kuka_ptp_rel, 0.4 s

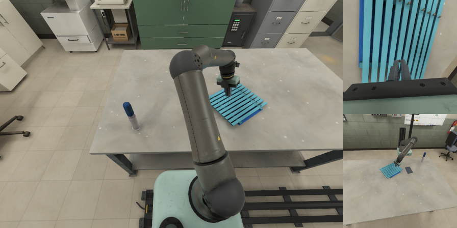R joints -23 56 -60 90 28 62 5, 553 -203 88, -20 -31 -93, -64 -68 36, 6. Torso joints 432. Base. Camera 5 149 673, 57 -1 -82, -2 -100 0

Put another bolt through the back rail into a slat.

PTP_REL {A1 5.44, A2 4.37, A3 -1.13, A4 -3.66, A5 9.76, A6 -14.22, A7 9.63}
GRIP(0.0)
